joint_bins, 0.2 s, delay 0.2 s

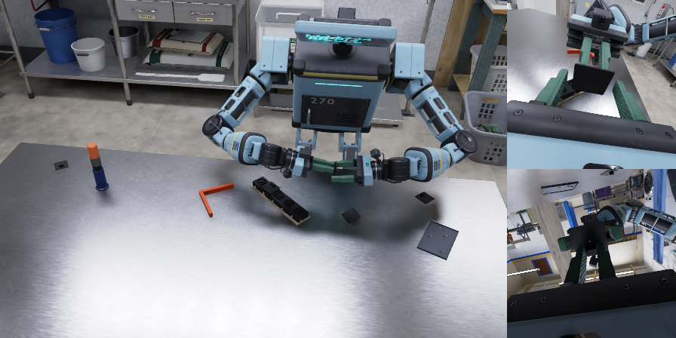R joints 74 38 -51 106 119 -45 121, 484 -14 178, 0 99 -15, -100 0 0, 17. L joints 78 40 -60 105 125 -39 115, 483 4 161, 0 -99 -16, -100 0 0, 70. Torso joints 366. Base. Camera 1748 -99 1133, -78 -11 -61, -14 99 0

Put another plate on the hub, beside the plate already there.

128 128 128 128 128 128 128 0 126 141 136 132 135 118 126 162 128 128 128 128
